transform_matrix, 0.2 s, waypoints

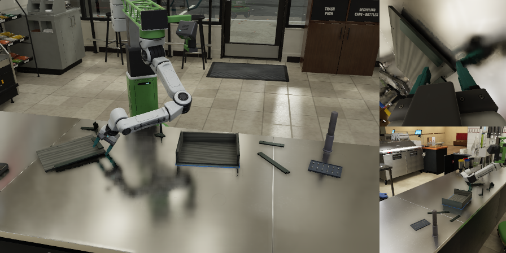R 618 -363 32, -26 -46 -85, 42 74 -53, 63. Base. Camera 2275 -426 965, -85 28 -45, 32 95 -1
matrix: -0.867 0.422 -0.265 0.618 0.498 0.735 -0.460 -0.363 0.000 -0.530 -0.848 0.032; gripper: 0.063
base: 0.000 0.000 0.000

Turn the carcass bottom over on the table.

matrix: -0.867 0.437 -0.240 0.621 0.498 0.761 -0.416 -0.362 0.001 -0.480 -0.877 0.030; gripper: 0.064
